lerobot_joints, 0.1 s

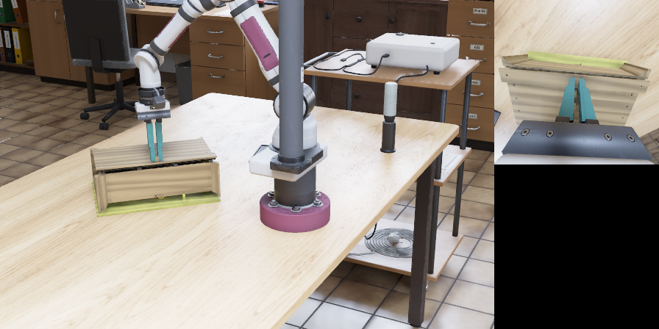R joints -9 24 112 -9 54 37, 351 74 888, -5 5 -100, 72 70 0, 7. Camera -715 1460 1517, 47 -81 -35, -87 -49 -2
{"j1.pos": -9.3, "j2.pos": 24.3, "j3.pos": 111.7, "j4.pos": -9.0, "j5.pos": 53.8, "j6.pos": 37.3, "grip.pos": 8}

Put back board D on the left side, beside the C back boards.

{"j1.pos": -9.3, "j2.pos": 24.9, "j3.pos": 112.2, "j4.pos": -8.5, "j5.pos": 52.3, "j6.pos": 37.6, "grip.pos": 0}
